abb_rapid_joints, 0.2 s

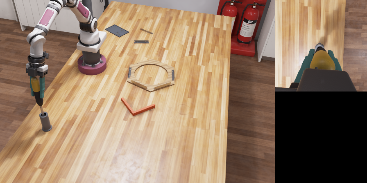R joints 94 32 80 -16 60 -16, -37 -523 222, -2 -29 -96, -100 6 1, 31. Camera 603 -1361 1107, -17 73 -66, 97 25 2
MoveAbsJ [93.9,31.7,79.9,-16.1,60.3,-16.5], vmax, fine, tool0;
g_MoveTo 30.6;

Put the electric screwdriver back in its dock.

MoveAbsJ [93.8,33.5,83.5,-14.2,53.8,-14.3], vmax, fine, tool0;
g_MoveTo 0.1;
